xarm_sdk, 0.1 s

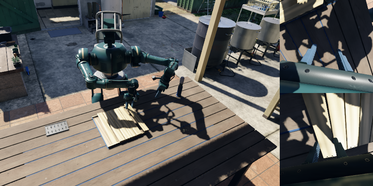R 420 100 52, 5 -15 -99, 29 -94 16, 39. L 441 304 173, -10 -28 -96, -94 34 0, 54. Base. Camera 1575 -143 1104, -76 21 -61, 22 97 6
right.set_servo_cartesian([420.3, 99.6, 52.1, 171.0, -0.1, 17.3])
right.set_gripper_position(303)
left.set_servo_cartesian([440.9, 304.4, 172.7, -179.8, -17.2, -110.0])
left.set_gripper_position(420)
base.move(0.0, 0.0, 0.0)

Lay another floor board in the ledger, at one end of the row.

right.set_servo_cartesian([417.2, 96.8, 46.1, 170.9, -0.1, 17.0])
right.set_gripper_position(231)
left.set_servo_cartesian([440.9, 304.3, 172.7, -179.8, -17.3, -109.9])
base.move(-0.1, 0.0, 0.0)
